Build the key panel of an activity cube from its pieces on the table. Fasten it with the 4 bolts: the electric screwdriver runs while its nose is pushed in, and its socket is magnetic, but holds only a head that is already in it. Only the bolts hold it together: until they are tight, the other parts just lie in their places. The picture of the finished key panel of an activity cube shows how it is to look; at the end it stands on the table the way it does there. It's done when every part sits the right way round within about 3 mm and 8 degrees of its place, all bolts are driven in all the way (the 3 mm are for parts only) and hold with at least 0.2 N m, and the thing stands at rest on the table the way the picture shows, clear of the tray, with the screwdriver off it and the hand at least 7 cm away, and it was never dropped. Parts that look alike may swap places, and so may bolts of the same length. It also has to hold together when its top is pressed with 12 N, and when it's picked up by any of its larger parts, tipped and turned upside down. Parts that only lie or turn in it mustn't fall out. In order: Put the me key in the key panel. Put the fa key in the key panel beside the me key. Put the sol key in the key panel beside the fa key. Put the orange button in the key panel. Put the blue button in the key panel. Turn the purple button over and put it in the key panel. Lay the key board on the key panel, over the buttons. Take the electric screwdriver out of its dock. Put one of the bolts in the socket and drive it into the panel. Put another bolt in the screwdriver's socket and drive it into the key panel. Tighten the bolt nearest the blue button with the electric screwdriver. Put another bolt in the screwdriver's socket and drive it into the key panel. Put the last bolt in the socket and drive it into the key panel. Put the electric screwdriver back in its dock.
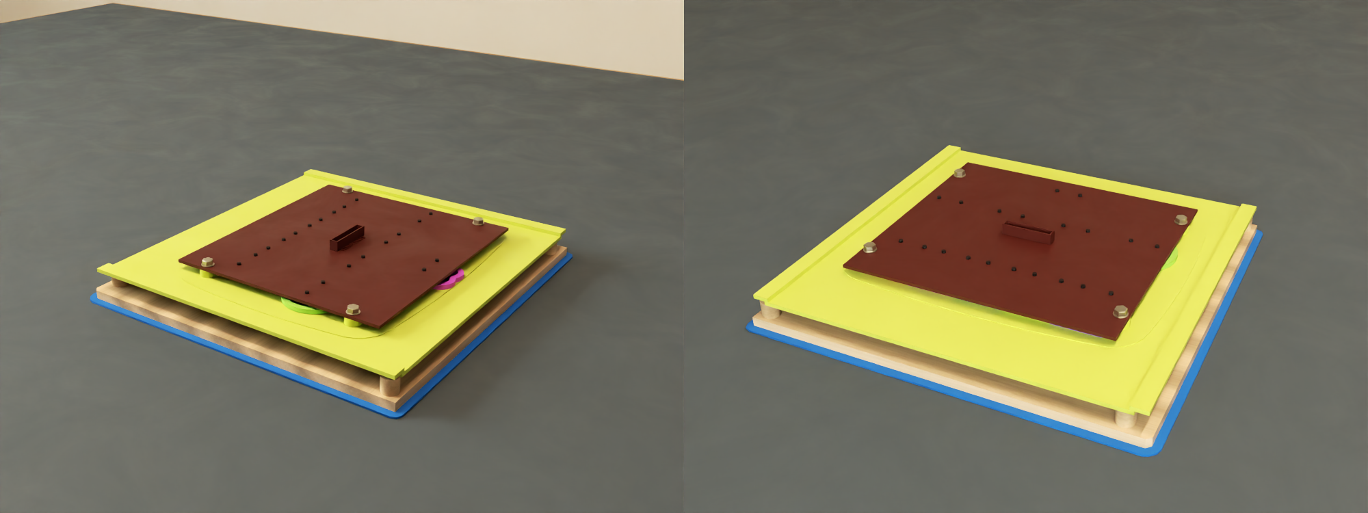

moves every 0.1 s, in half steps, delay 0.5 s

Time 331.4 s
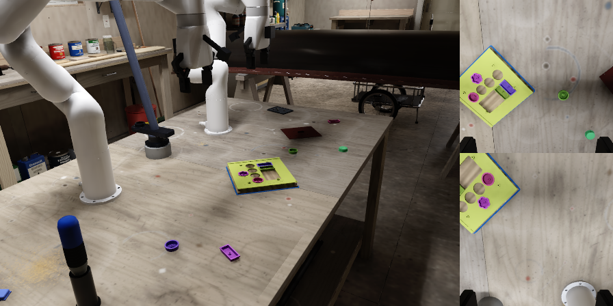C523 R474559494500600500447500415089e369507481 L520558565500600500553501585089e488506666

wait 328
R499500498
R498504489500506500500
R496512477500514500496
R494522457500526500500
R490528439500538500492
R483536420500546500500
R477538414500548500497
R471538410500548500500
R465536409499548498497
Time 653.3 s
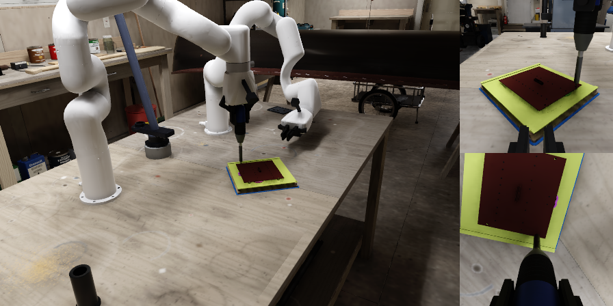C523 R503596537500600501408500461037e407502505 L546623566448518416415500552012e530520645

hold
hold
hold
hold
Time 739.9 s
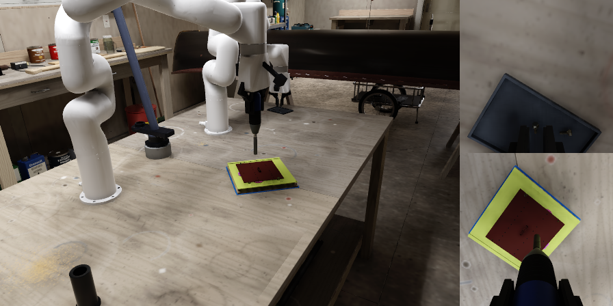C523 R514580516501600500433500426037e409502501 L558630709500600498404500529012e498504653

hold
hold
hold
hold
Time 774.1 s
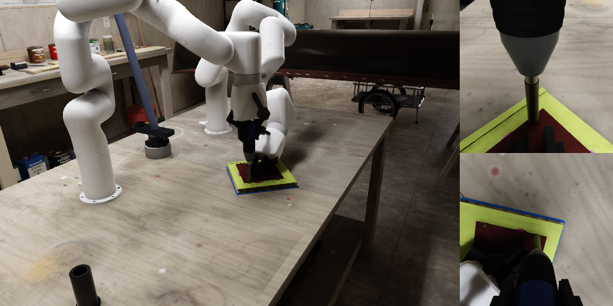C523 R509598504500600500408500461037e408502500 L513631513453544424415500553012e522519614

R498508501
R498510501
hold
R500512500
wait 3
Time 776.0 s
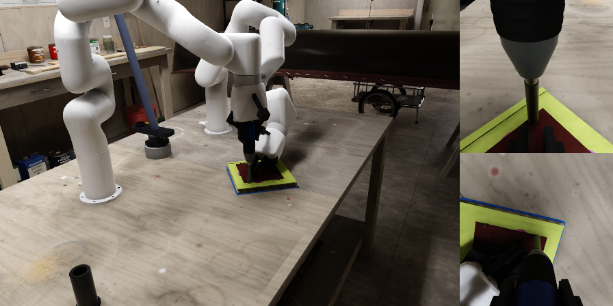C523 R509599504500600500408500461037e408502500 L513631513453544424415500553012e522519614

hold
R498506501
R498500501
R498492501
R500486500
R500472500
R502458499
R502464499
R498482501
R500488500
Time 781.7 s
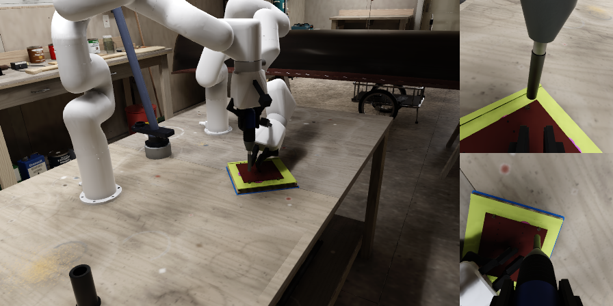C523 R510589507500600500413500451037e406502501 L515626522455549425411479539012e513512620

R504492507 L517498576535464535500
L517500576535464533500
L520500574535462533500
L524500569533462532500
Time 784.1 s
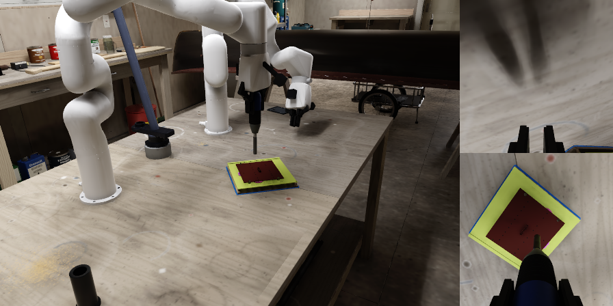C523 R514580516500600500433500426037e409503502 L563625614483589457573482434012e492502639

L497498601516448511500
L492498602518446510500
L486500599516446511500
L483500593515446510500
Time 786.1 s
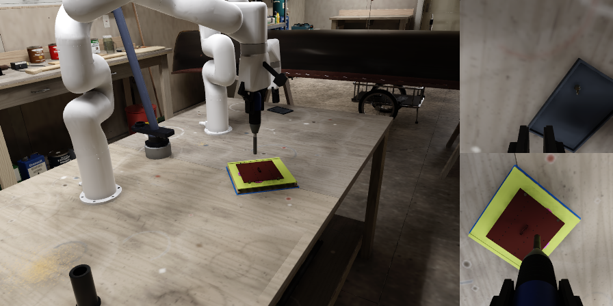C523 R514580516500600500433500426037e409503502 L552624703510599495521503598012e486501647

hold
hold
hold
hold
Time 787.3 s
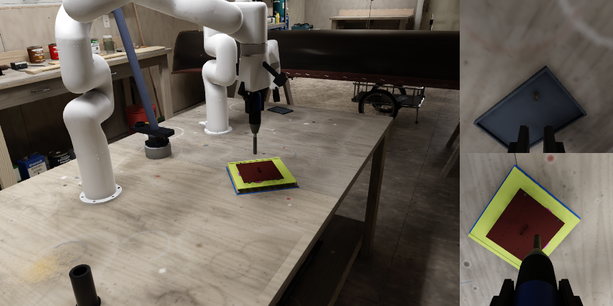C523 R514580516500600500433500426037e409503502 L554626711513599500499500600012e491502651

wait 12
L500504500500502500500
L500510500500504500503
L499522498500506500500
L499534498500510500500
L498542497500512500497
L499536498502508499500e520508523
L500526500
L499520498500502500500
L500512500
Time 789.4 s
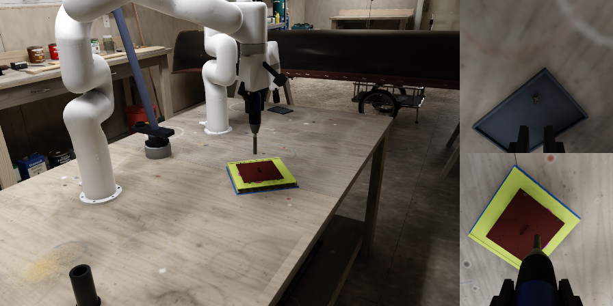C523 R514580516500600500433500426037e409503502 L554629711513599499502500600016e494503653

L498506501
hold
hold
hold
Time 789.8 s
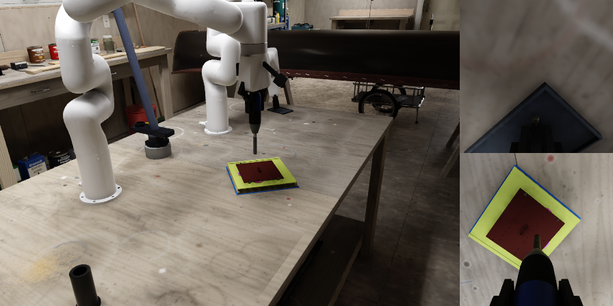C523 R514580516500600500433500426037e409503502 L554637711513599499507500600010e498505656

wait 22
L500500500
hold
hold
hold
hold
hold
hold
hold
hold
hold
hold
hold
L500500500500500500495
L500500500500500500495
L500500500500500500495
hold
L500500500500500500494
hold
hold
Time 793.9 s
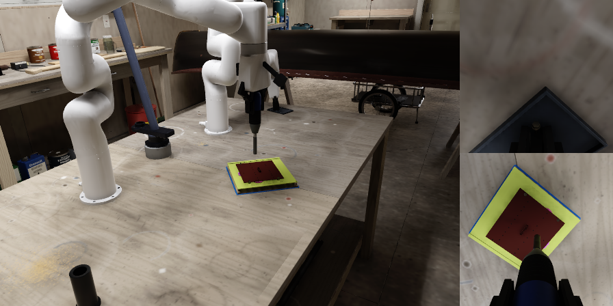C523 R514580516500600500433500426037e409503502 L554638711513599499508500600010e498505657

hold
hold
hold
hold
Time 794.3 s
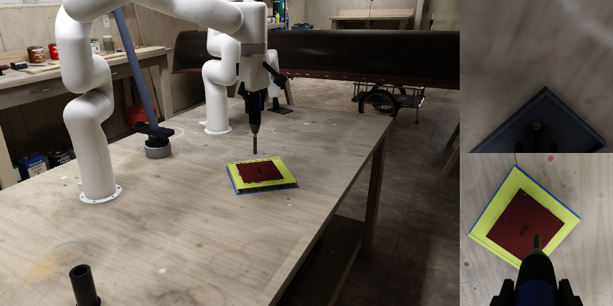C523 R514580516500600500433500426037e409503502 L554638711513599499508500600002e498505657

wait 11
L500498500
L500494500
L497486499
L496472493498506501500
L496458486498514501500
L498444473497528502500
L496440458494542506500
L497432448493554504500
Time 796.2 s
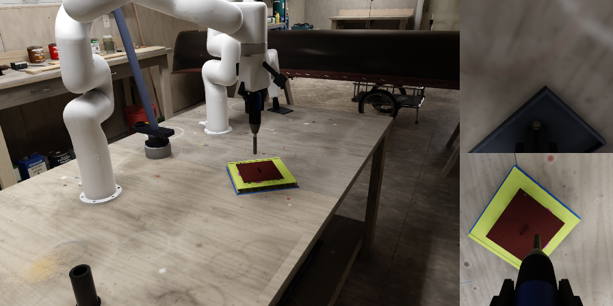C523 R514580516500600500433500426037e409503502 L554637711513599499508500600002e497504656

L499432443493562504500
L502442443490562503500
L509448444489564502500
L512456445487564501500
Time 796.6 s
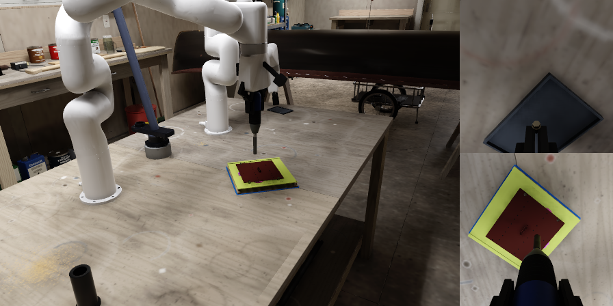C523 R514580516500600500433500426037e409503502 L553627707511599496522501598002e488501649

L515464447487562501500
L518470448486562496500
L523474447485564495500
L524482446484562496500
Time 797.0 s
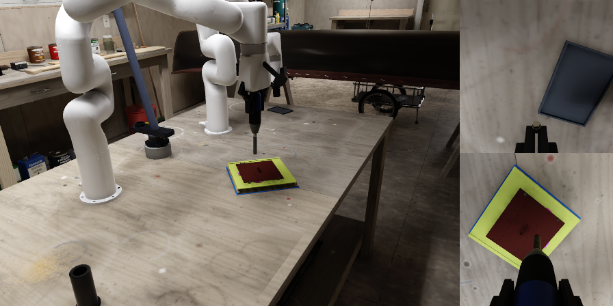C523 R514580516500600500433500426037e409503502 L553614695506599487562506578002e479501641

L526486445483562494500
L525488444482560490500
L523490440482560490500
L522494434480560489500
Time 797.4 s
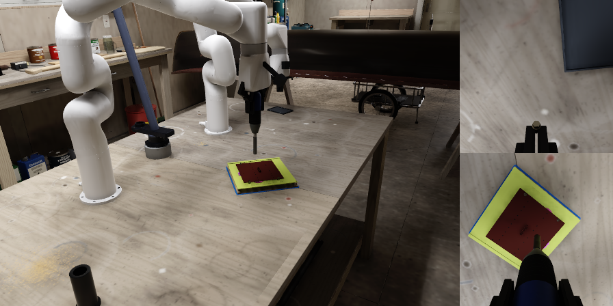C523 R514580516500600500433500426037e409503502 L556606683499598478591510541002e478501641

L520496435479558487500
L515498431478558485500
L512496430479556484500
L510498427478556483500
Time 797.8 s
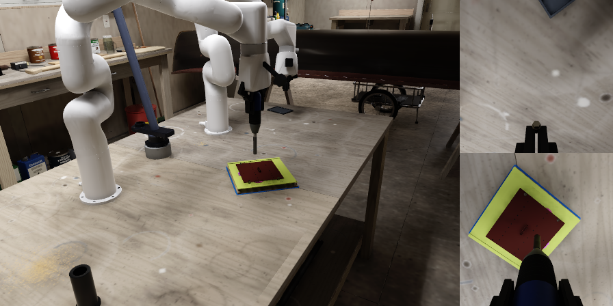C523 R514580516500600500433500426037e409503502 L561603671492595468600507495002e482501642

L510498427475554482500
L508498426474554480500
L503498422473556478500
L498498425473552478500
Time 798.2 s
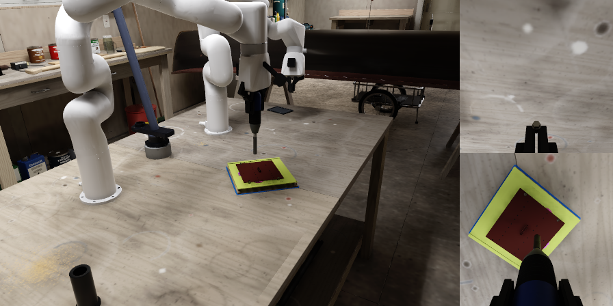C523 R514580516500600500433500426037e409503502 L565602657485590460588493453002e485501643

L496498426473550478500
L491498424471552475500
L488500428471550475500
L484502426469548474500
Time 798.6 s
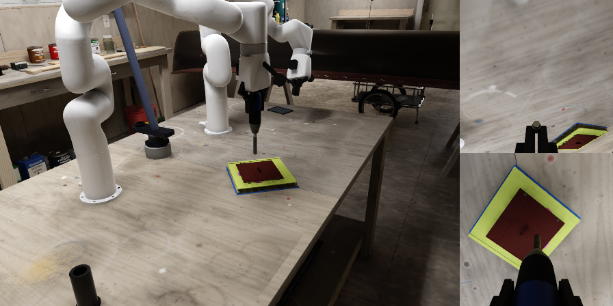C523 R514580516500600500433500426037e409503502 L567602640479585452559472425002e488501643

L483502427468548473500
L478502432467546471500
L475502434467546471500
L474504436466544469500
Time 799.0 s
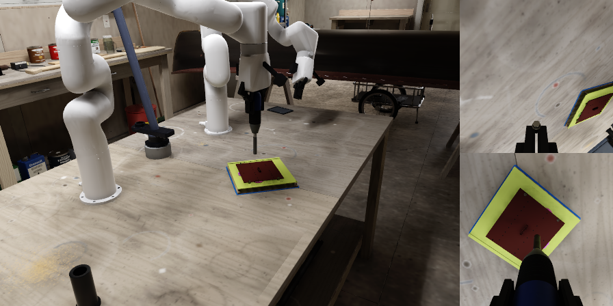C523 R514580516500600500433500426037e409503502 L565601624473579445521449417002e490501642

R501498502 L474504439466544469500
R504498507 L470508441465542467500
R512498516 L472510444465540467500
R521496532 L471514447464538466500
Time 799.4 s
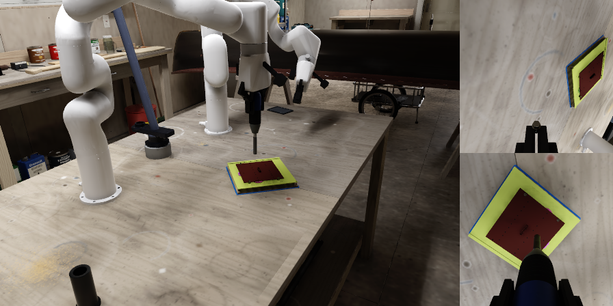C523 R514580516500600500433500426037e409503502 L561602609468571437480430431002e491501641

R529496546 L470516448461538465500
R533498557 L472520452461536465500
R539500563 L472528452463534464500
R541500566499498498500 L475532450462532462500
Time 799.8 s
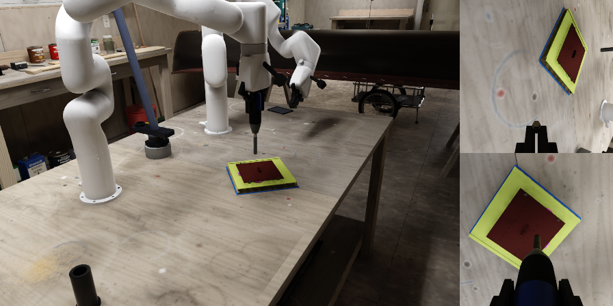C523 R515580517500600500433500426037e411503502 L556603596463563432445426461002e492502640

R541498566 L482536453460530463500
R541498566 L484544449460530463500e563522500
R542498568502500499500e553532527 L487552445459530461500
R540500569 L494554446461526460500
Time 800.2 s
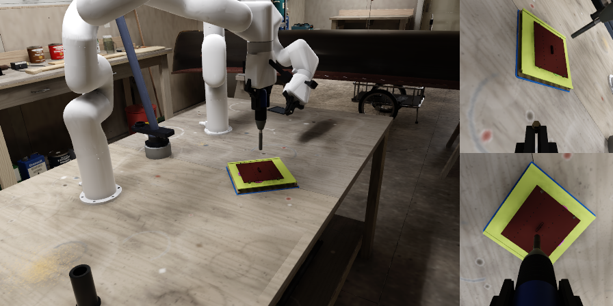C523 R521580527500600500433500426037e420506503 L549607585458553427422438500002e498503638

R543498565 L495554447464520466500
R537500555 L492544454473514474500
R530498547 L491532466483510482500
R522494534 L496516477491506489500
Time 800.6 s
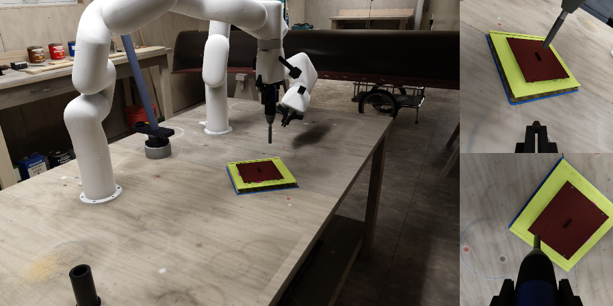C523 R530580541500600500433500426037e431512507 L545616574453543423412467534002e511507638

R512496521 L496508489
R506496510
hold
hold
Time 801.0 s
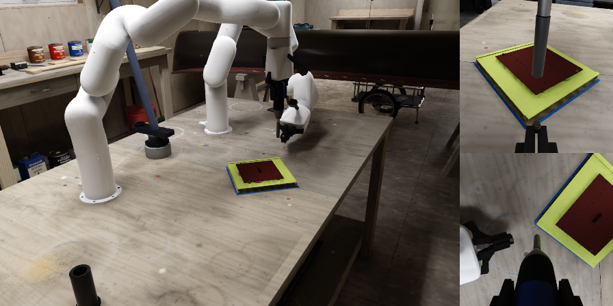C523 R538581554500600500433500426037e441520513 L543626564451535420414497551002e523515636

hold
hold
hold
hold
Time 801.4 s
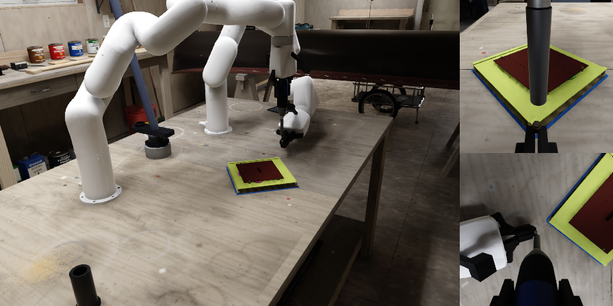C523 R540580558501600500433501426037e443523514 L543628561451535420415500553002e524515636

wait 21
R502504499
R502510499500498500500
R502520499
R501524502
R501522502
R500514500
R500506500
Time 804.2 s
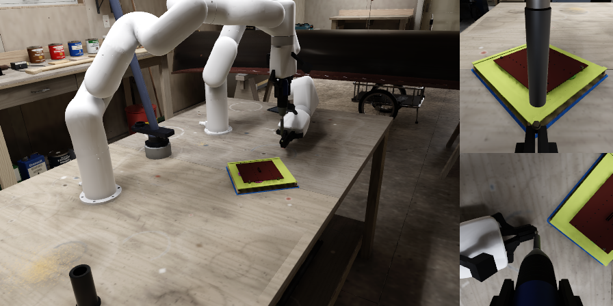C523 R541581558501600500433501425037e443523514 L543628561451535420415500553002e524515636

R500502500
R500502500 L500498500
hold
hold
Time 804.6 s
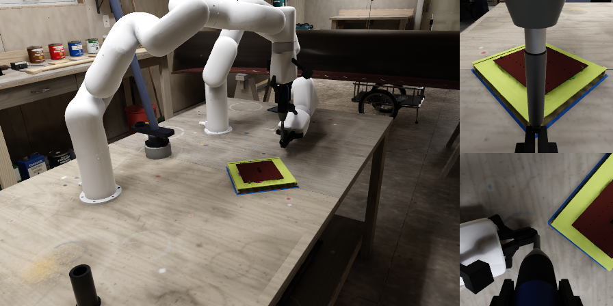C523 R541586558500600500434501425037e444523514 L543628561451535420415500553002e524515636

L500500500
hold
hold
hold
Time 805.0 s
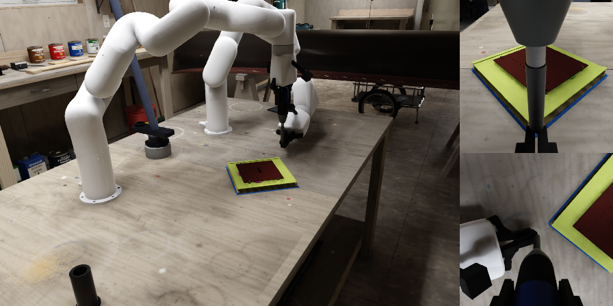C523 R541587558501600501434501425037e444523514 L543628561451535420415500553002e524515636

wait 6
L500500500500500500514
L500500500500500500506
hold
hold
R500494500
R500490500
R499486498
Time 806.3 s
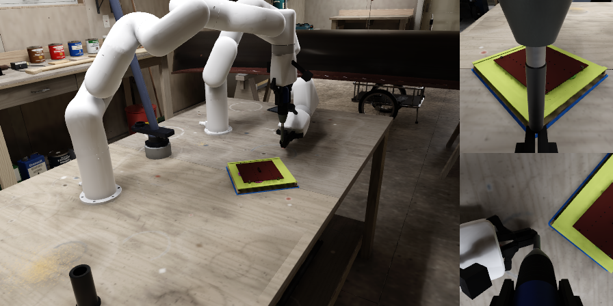C523 R541587558501600500434501425037e444523514 L543628561451535420415500553011e524515636

R494484494
R484486484
R473492470
R461502458
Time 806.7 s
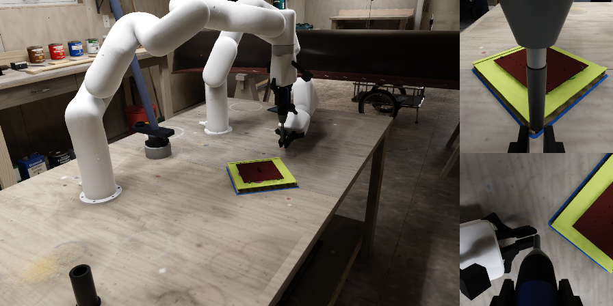C523 R541587558501600500434501425037e444523514 L543628561451535420415500553012e524515636

R454512448 L501498502498500501500
R450520446 L502496503497500502500
R458524453 L505492509493500504500
R470526464 L508488509490500506500
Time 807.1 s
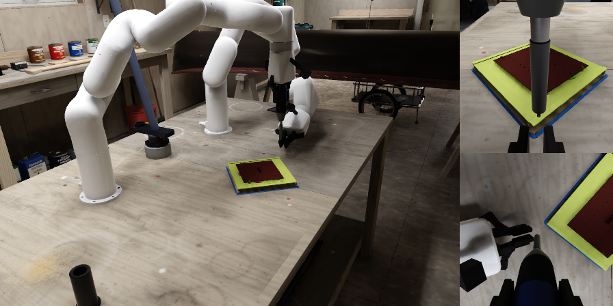C523 R537585555501600500434501425037e440519511 L543628561451535420415500553012e524515636

R482526481 L510486513486500508500
R492522491 L507484512486500508500
R498516497 L508486514489500509500
R499510498 L508488509491500508500
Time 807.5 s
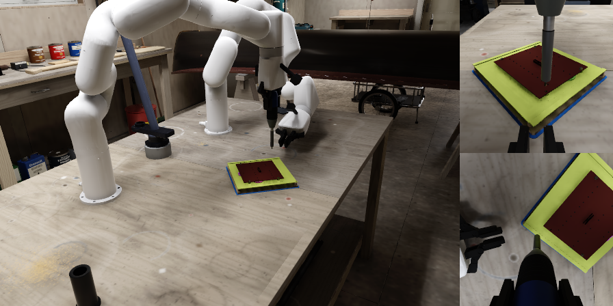C523 R528589544501600501434501425037e429511506 L543627562450532420415500553012e525516637

L504494507493500504500
L502494503495500503500
hold
R500498500
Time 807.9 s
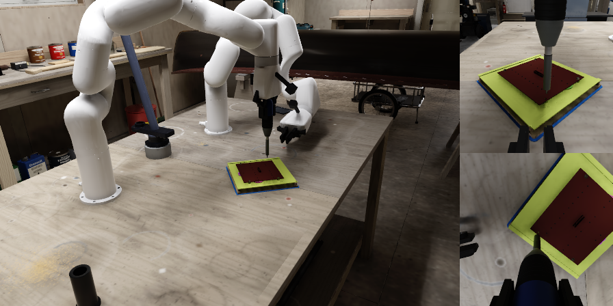C523 R526594542501600500434501425037e427510506 L545624565449522417415500553012e528518639

L500500500
hold
hold
hold
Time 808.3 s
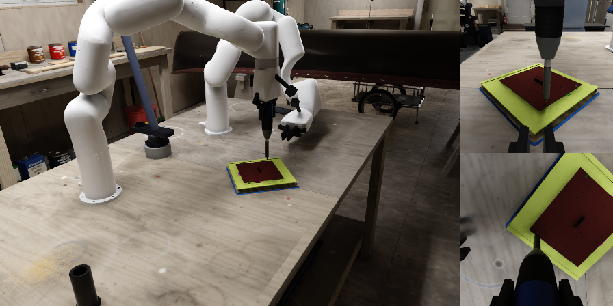C523 R526595542501600500434501425037e427510505 L546623566448518416415500552012e529519640

hold
hold
hold
hold
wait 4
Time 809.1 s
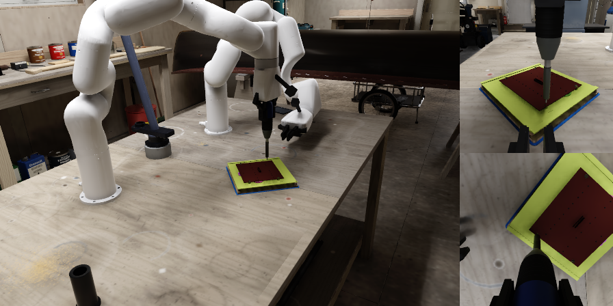C523 R526595542501600500434501425037e427510505 L546623566448518416415500552012e529519640

hold
hold
hold
hold
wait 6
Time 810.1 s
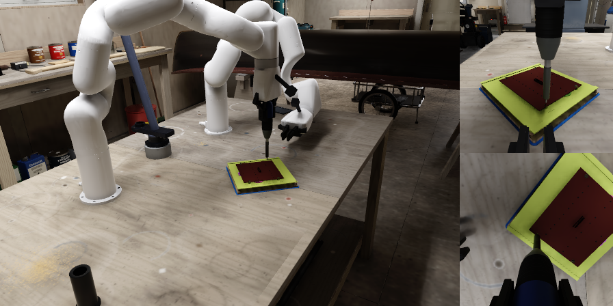C523 R526595542501600500434501425037e427510505 L546623566448518416415500552012e529519640

hold
hold
hold
hold
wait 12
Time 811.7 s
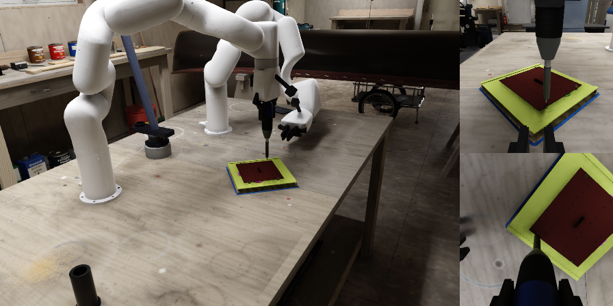C523 R526595542501600500434501425037e427510505 L546623566448518416415500552012e529519640

hold
hold
hold
hold
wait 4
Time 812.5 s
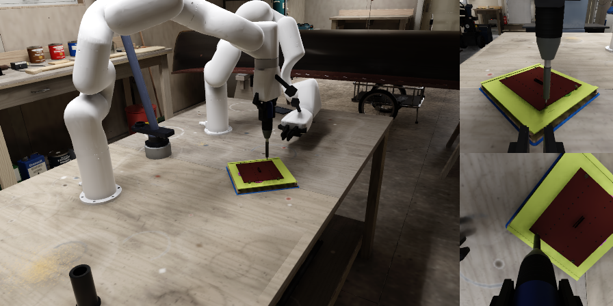C523 R526595542501600500434501425037e427510505 L546623566448518416415500552012e529519640

hold
hold
hold
hold
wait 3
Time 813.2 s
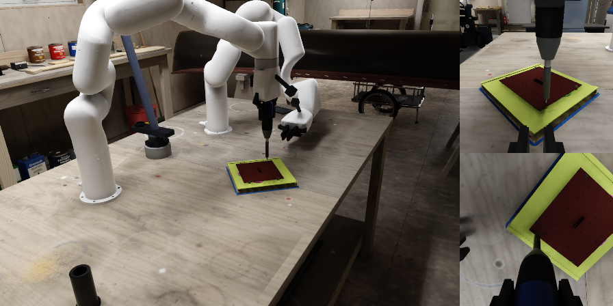C523 R526595542501600500434501425037e427510505 L546623566448518416415500552012e529519640

hold
hold
hold
hold
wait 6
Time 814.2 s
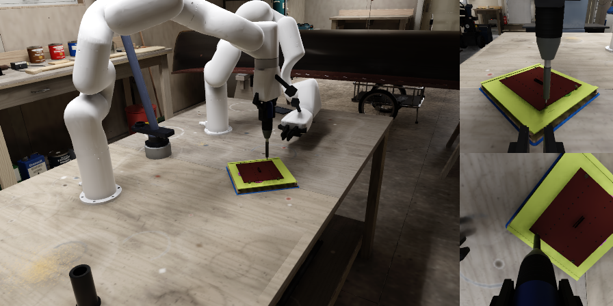C523 R526595542501600500434501425037e427510505 L546623566448518416415500552012e529519640

hold
hold
hold
hold
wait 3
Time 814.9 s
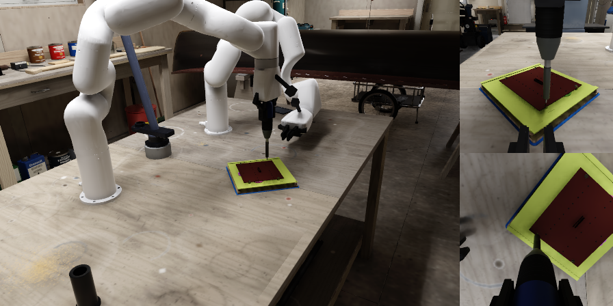C523 R526595542501600500434501425037e427510505 L546623566448518416415500552012e529519640

hold
hold
hold
hold
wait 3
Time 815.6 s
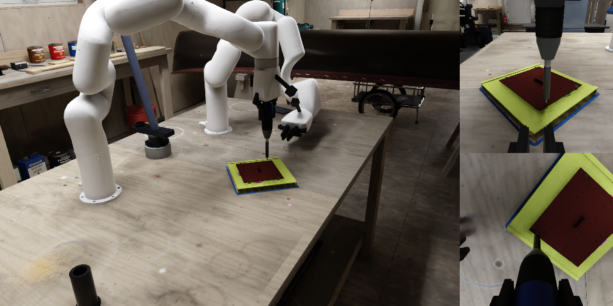C523 R526595542501600500434501425037e427510505 L546623566448518416415500552012e529519640

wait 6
R502498499
R502500499
R502502499
R499504498
R499506498
hold
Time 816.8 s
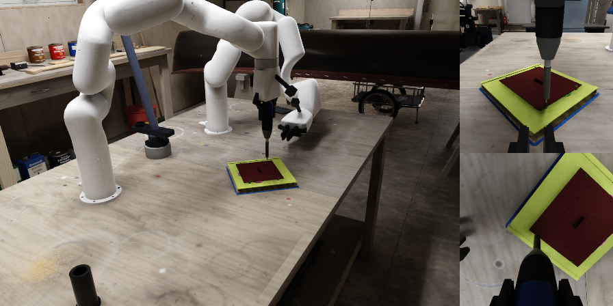C523 R526595542501600500434501425037e428510505 L546623566448518416415500552012e529519640

R500502500
hold
hold
R500498500
